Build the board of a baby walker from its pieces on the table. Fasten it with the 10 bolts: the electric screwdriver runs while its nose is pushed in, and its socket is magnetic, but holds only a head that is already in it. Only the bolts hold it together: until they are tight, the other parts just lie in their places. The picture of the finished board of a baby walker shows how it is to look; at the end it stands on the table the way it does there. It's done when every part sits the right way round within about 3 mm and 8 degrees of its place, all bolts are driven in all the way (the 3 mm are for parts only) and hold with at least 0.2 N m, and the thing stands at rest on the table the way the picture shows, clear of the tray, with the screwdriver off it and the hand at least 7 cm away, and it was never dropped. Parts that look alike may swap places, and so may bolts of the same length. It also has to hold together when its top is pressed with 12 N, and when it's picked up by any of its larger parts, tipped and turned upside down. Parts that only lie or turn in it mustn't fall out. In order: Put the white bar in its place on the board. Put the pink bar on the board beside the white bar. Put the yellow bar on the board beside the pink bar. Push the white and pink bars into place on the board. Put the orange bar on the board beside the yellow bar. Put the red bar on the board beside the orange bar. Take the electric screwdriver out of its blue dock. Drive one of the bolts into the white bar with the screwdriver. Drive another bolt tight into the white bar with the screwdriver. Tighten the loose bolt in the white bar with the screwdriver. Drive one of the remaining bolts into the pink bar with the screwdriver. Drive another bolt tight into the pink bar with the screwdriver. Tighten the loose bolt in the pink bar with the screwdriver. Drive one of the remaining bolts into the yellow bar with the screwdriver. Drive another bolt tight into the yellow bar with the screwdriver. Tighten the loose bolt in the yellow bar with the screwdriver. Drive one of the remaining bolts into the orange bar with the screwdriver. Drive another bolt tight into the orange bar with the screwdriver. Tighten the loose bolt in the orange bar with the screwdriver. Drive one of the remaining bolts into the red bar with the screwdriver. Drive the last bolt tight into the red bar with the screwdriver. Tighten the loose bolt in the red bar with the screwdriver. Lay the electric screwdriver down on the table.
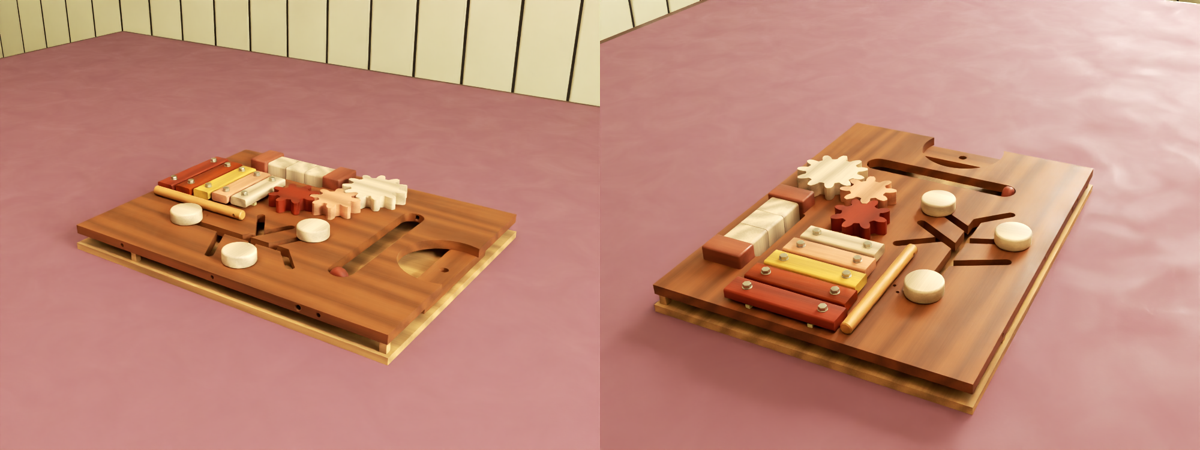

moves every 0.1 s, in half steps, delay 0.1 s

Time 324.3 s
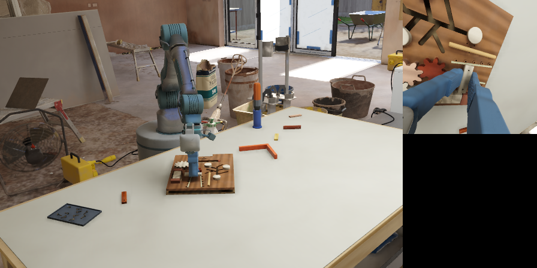C519 R486660610498596472494472404016e471547706

R510512497514500499500
R510514497516500499500
R508508499512500499500
R502506502
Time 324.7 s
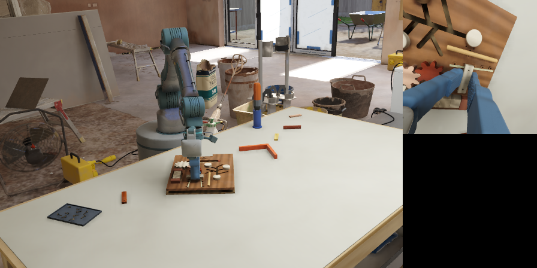C519 R488663609499598482493482402016e472552701

R500500502500500500514
R500498502500500500503
R500496502508500499500
R498494502522500499500
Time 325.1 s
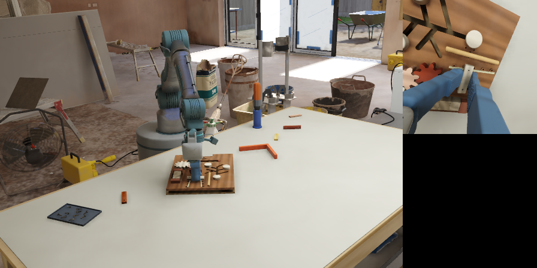C519 R488664609499599484494484402019e472553700

R498494500534500498500
R500494500538500498500
R500496504530500498500
R501498510
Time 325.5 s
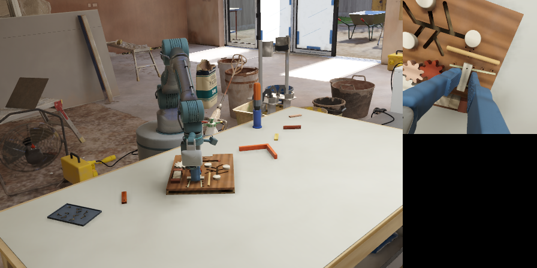C519 R488663608501600507494507400019e472564690

R499498510
hold
hold
hold
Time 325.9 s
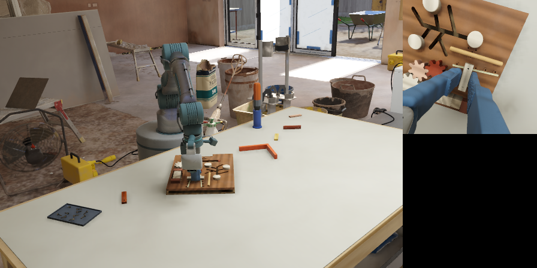C519 R488663609501599510494510401019e472564690

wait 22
R500496506
R501496512
R501496516
R501498518
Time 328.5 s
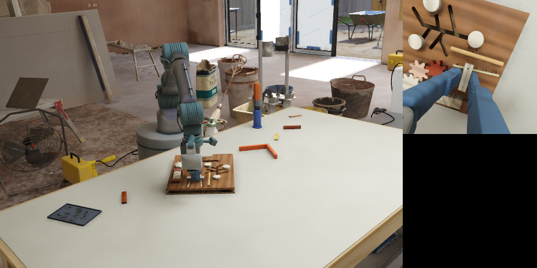C519 R488664611501599510494511401019e472562691

R501496518
R501496518
R501496518
R501498518
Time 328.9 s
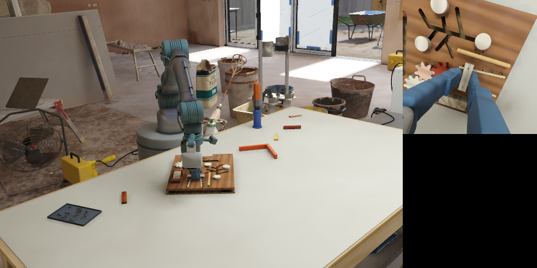C519 R488663613501599510494510401019e472560693

R501496514
hold
R500496504
R500498504
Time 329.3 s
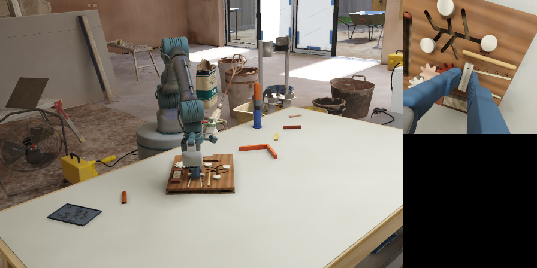C519 R488663616501599510494510401019e472559694

hold
hold
hold
hold
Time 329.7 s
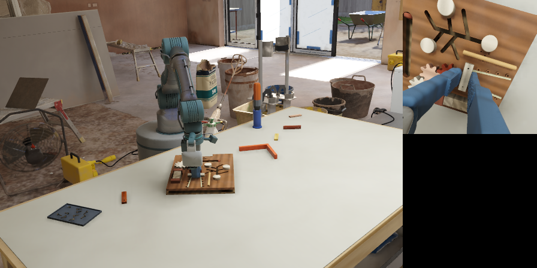C519 R488664616501599510494510401019e472559694

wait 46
R500496500
R500494498
R500488496
R500482496500498500533
R500470500500496498500
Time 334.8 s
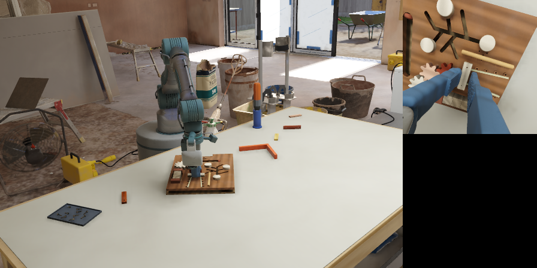C519 R488662615501599510494511401019e472559694

R500456504500492498500
R507436512500482498500
R515420522500472496500
R526420538500466496500
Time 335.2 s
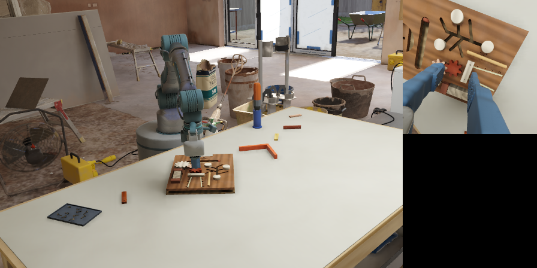C519 R490650617501599511507510401052e472554699

R534428555500464496500
R543440567501464494500
R546450573501464494500
R549460576502462494500
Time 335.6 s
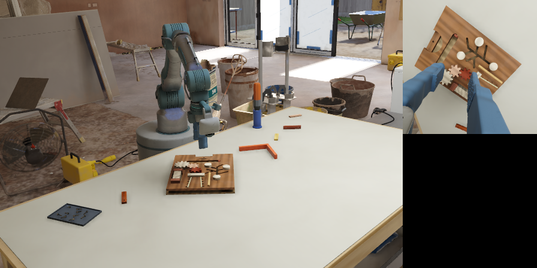C519 R498637630502599511534509406052e474544711

R551468578502462494500
R552474580502464495500
R552478582501464494500
R553482582501464494500
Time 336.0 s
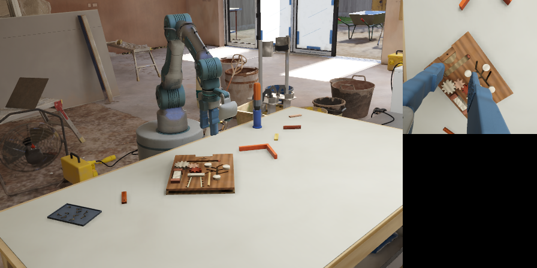C519 R508632644503599512556508418052e475538720

R553484583502464494500
R553486583502462494500
R551488585503462494500
R552492585503464495500
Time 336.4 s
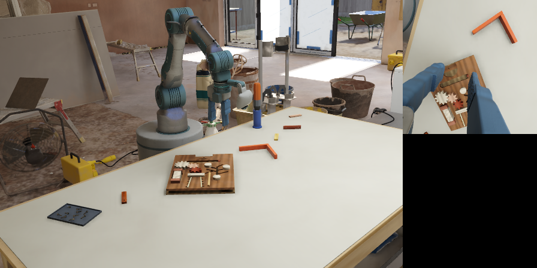C519 R521629664503599513579505439052e477531734

R553496585501464494500
R555498586501464494500
R555498584503464494500
R554498583503464492500
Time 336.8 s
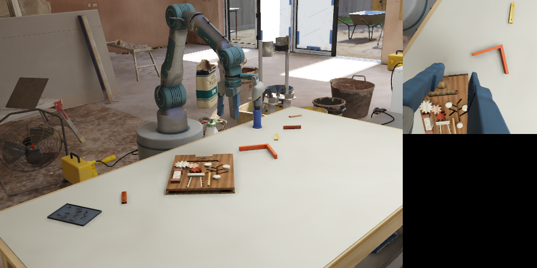C519 R532629682503599514593503463052e478529743

R553498582501462493500
R552496584502462493500
R555496581502464493500
R554498580503464493500
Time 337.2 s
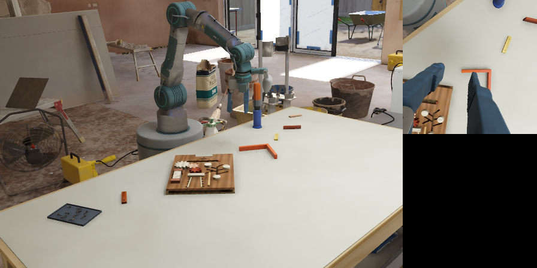C519 R544628700503599515600498490052e479527750

R552498581503464494500
R552498583504464494500
R552498583502464492500
R553498583503464492500
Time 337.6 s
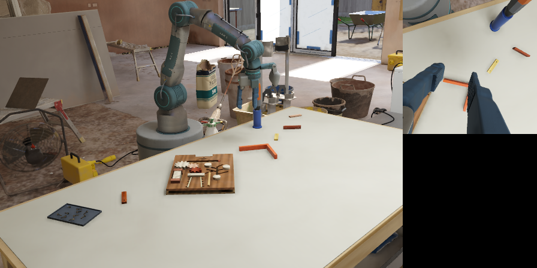C519 R556629717503598517598494518052e482527754

R553498583503464493500
R555498583504464493500
R552498581504462493500
R553498581503462493500
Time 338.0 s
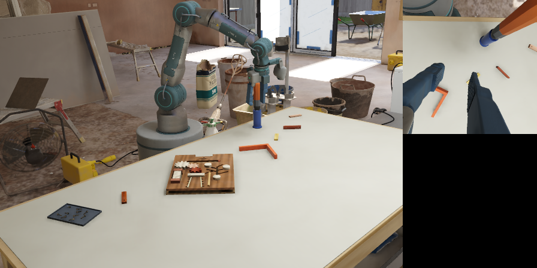C519 R566629733502598519591490541052e485528757

R554502582504464493500
R555500583504464493500
R554500583503464492500
R553500583505464491500
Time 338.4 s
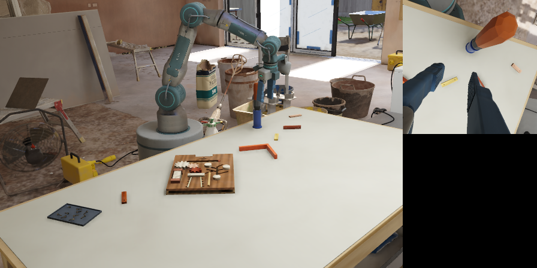C519 R579629753500598521573486567052e494530761

R552504582505464491500
R553506582505464493500
R553508583504464492500
R551510582504464492500
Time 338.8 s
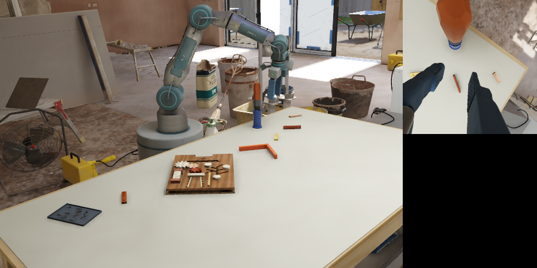C519 R590631771499597523552481584052e503534765

R551512579505464493500
R550518578505464493500
R550524579505464491500
R548532577506464492500
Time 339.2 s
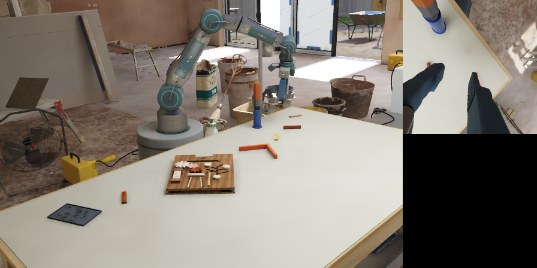C519 R600634786497597525529477593052e512538769

R547538573504464493500
R546548567505464493500
R541556562505464491500
R532568549506464492500
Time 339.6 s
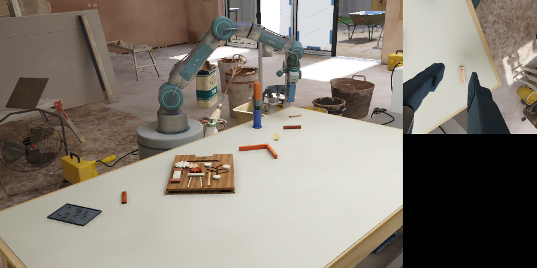C519 R612646803494596527498473596052e527550777

R523574539506466492500
R514568524505472492500
R506556511503478494500
R500532502503486497500
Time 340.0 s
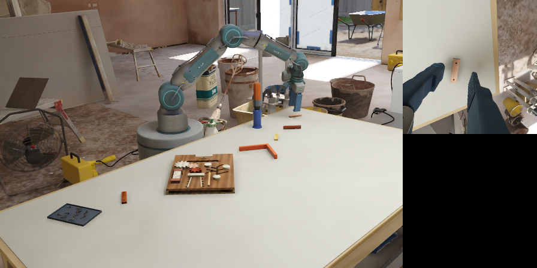C519 R616660808492596528476471593052e535559780

R500512500
R498498499
hold
hold
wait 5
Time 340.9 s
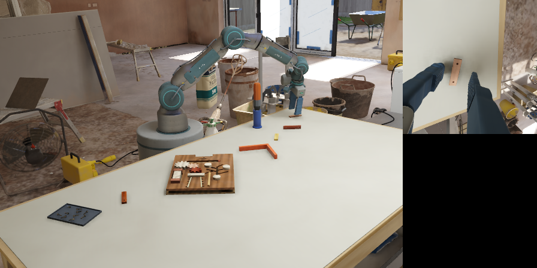C519 R616662808492595529474470592052e536560780

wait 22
R493498496500500500472
R485502487500498500500
R481510480500496500500
R480522475500496500500
R485528479
